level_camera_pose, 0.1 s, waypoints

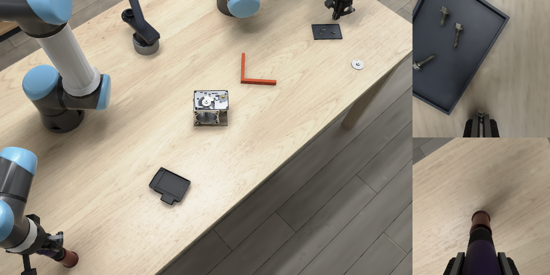R -408 975 184, 0 100 0, -98 0 -19, 35. L 537 1137 1151, 0 100 1, -54 0 84, 3. Camera 1163, 0 89 46, 100 0 0
R398744296500600500402500481035 L634784538500600501446500584003

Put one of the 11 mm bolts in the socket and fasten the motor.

R398742296501600500402501481023 L634783538500600501445499583000
